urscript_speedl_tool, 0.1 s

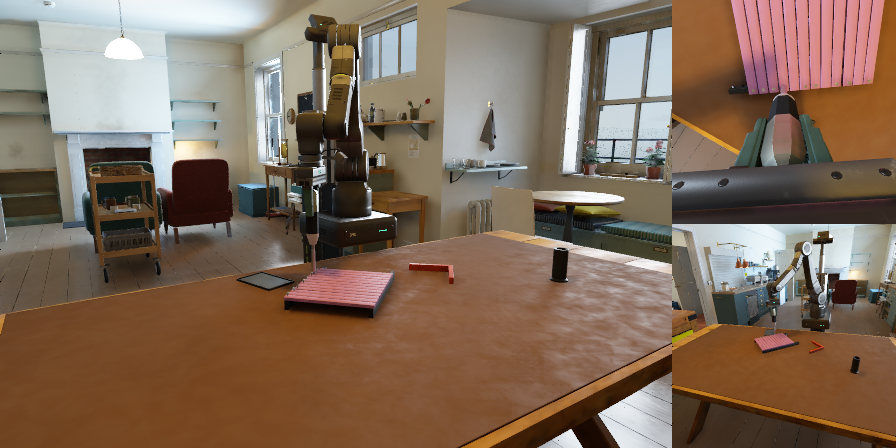R -68 199 1248, 0 100 0, -29 0 -96, 33. Base. Camera 415, 0 19 98, 100 1 0

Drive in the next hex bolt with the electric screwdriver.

speedl(in_tool([-0.009, 0.002, 0.003, 0.00, 0.00, 0.00]), a=5)
rq_move(254)
set_base([0.000, 0.000, 0.00])
